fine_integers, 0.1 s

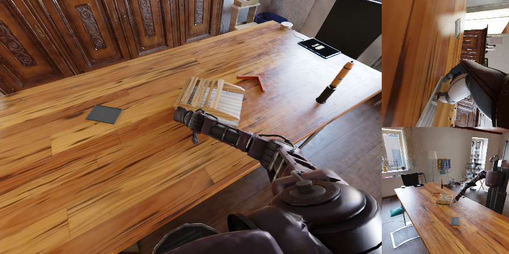R 581 -204 39, 53 -46 -71, 65 76 0, 16, tips 13 18 105, 13 57 105, 5 37 62, -8 34 55, -17 33 50. Base. Head -24 53. Camera 119 -33 621, 55 -24 -80, -41 -91 0
58091,-20420,3902,8320,22361,-3401,1602,1302,1831,10457,1308,5718,10534,516,3668,6238,-800,3399,5520,-1735,3250,4993,0,0,0,-4190,9263

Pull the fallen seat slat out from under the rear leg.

58473,-20756,3343,8314,22351,-3399,0,1702,5331,8957,1908,2218,8734,515,3670,5971,-799,3396,5233,-1735,3252,4806,-2,-4,0,-4188,9263
